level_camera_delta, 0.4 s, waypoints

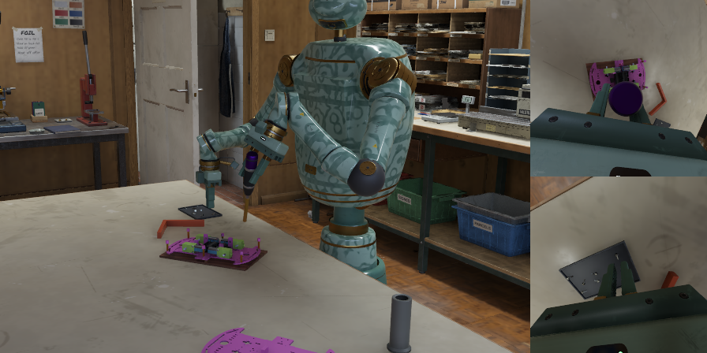R -181 584 2100, 0 100 0, 36 0 -93, 10. L -41 387 1673, -48 87 -8, -69 -32 66, 32. Base. Camera 626, 0 23 97, 100 -1 0

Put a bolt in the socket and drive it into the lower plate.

R500500500500500500501 L462504563505509503490 B500500500
